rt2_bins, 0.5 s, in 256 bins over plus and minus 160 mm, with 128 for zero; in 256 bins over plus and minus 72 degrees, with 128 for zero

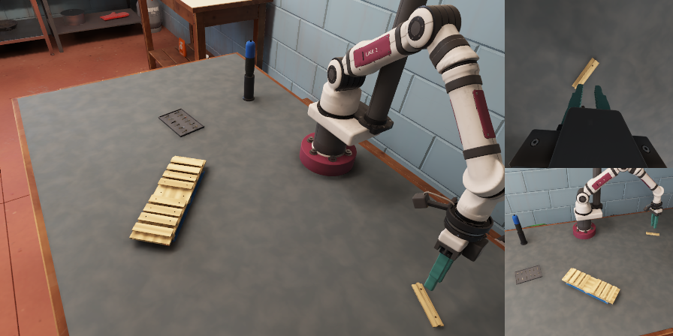R 143 469 84, 9 10 -99, 99 11 10, 22. Camera 667 580 685, -42 -63 -66, -85 53 4

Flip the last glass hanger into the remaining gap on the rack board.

0 126 121 127 111 115 231 184
